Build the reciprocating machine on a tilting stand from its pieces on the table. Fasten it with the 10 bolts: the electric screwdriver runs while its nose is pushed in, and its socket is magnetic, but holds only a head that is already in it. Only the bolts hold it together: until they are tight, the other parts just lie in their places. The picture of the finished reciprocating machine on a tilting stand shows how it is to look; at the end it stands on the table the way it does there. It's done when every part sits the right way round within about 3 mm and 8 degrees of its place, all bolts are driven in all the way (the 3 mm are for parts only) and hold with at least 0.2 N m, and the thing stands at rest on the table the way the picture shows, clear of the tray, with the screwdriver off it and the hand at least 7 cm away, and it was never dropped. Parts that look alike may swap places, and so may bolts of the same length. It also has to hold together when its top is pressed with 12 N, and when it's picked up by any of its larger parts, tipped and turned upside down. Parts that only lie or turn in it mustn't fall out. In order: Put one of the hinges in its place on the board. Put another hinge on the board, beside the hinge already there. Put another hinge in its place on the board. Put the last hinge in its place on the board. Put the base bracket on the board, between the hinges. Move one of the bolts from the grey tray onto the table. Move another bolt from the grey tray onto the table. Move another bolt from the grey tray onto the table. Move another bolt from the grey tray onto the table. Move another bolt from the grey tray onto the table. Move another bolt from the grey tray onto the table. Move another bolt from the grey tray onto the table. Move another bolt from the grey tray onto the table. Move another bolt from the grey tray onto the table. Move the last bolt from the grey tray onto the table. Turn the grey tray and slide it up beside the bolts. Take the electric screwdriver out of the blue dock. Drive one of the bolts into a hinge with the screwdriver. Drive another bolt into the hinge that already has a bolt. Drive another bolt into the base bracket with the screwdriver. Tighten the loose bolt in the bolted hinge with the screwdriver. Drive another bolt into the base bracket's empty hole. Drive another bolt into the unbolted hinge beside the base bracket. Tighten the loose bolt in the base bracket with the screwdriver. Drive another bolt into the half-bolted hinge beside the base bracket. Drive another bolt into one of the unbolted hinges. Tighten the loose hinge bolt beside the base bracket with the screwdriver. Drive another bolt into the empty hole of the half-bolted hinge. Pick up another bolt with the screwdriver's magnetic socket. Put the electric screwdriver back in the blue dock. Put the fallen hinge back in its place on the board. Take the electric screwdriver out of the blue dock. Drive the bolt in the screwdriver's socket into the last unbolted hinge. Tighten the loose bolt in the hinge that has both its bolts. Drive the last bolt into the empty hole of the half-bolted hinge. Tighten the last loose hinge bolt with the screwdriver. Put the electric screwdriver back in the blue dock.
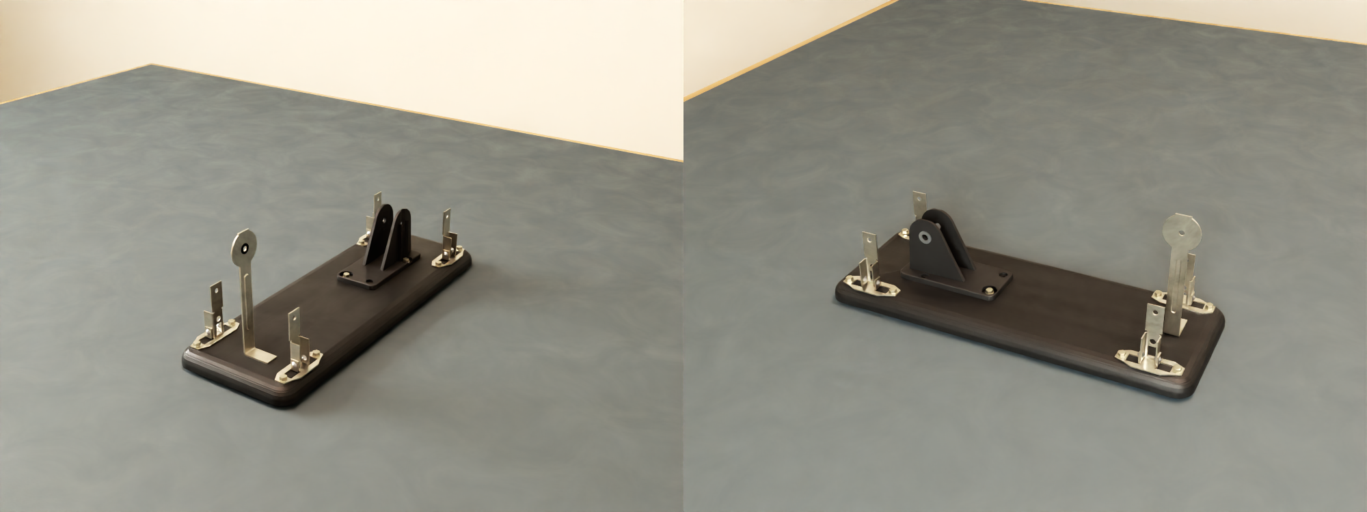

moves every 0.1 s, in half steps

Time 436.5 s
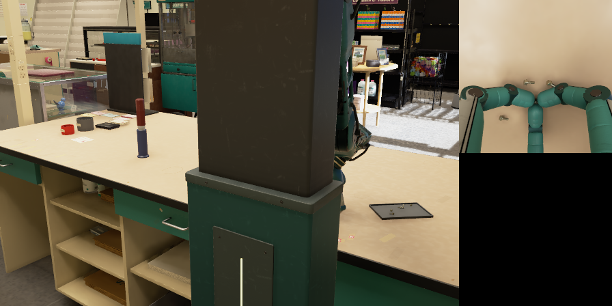C517 R568636552500600500600500504006t500489635i510506635m490506635e557560496

Rm497502501
Rt500498501
R500496500i499500500m499500501
R500476500t500500501
R502452501503500499500t500498500i502501500m499501500
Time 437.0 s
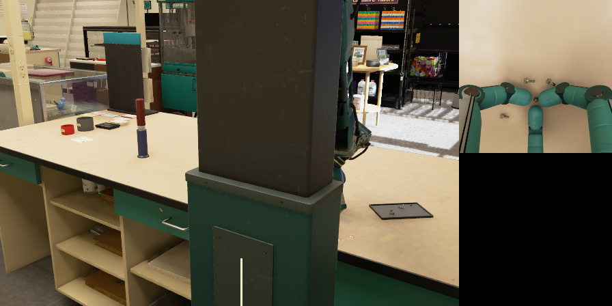C517 R568635552500600500600500505012t500486636i511507635m487508636e557560495

R506428500510496495500i503502501
R511418498520490490500t500498500
R523444495531474484500i502501501
R533478497537458479500
R539498497536450477500
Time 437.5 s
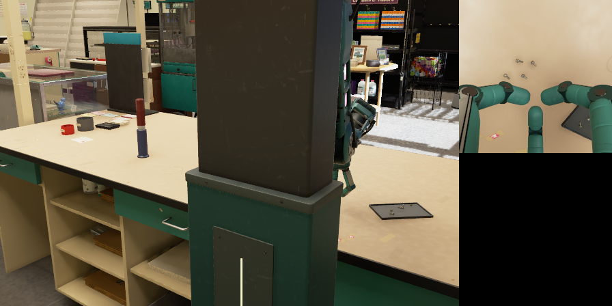C517 R573619552508597522597487521016t500484636i514508636m486508636e553564485

R539502497535448474500
R539502497535448474500
R539500499535448472500
R539502499533448472500
R539502499530448470500
